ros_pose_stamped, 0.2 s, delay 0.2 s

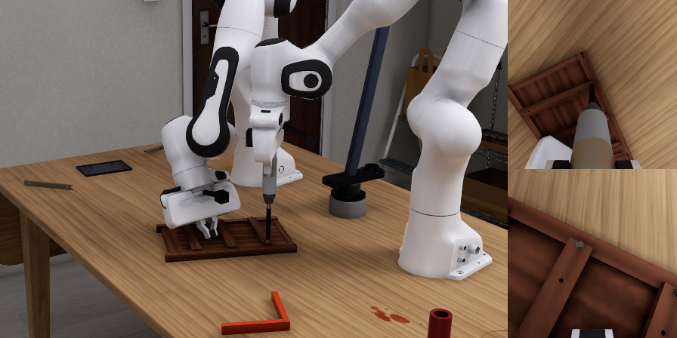R 429 -1 35, -5 52 -85, 100 9 0, 0. L 334 103 217, -1 1 -100, 71 71 0, 32. Camera 1359 1529 774, -54 -78 -31, -83 56 2
right_pose: {position: {x: 0.4290, y: -0.0005, z: 0.0350}, orientation: {x: -0.651, y: -0.710, z: -0.182, w: 0.199}}
right_gripper: {position: 0.0000}
left_pose: {position: {x: 0.3340, y: 0.1030, z: 0.2167}, orientation: {x: -0.382, y: -0.924, z: -0.001, w: 0.006}}
left_gripper: {position: 0.0321}

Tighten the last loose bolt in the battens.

right_pose: {position: {x: 0.4290, y: -0.0004, z: 0.0350}, orientation: {x: -0.651, y: -0.710, z: -0.182, w: 0.199}}
left_pose: {position: {x: 0.3338, y: 0.1025, z: 0.2150}, orientation: {x: -0.382, y: -0.924, z: 0.000, w: 0.006}}
left_gripper: {position: 0.0004}
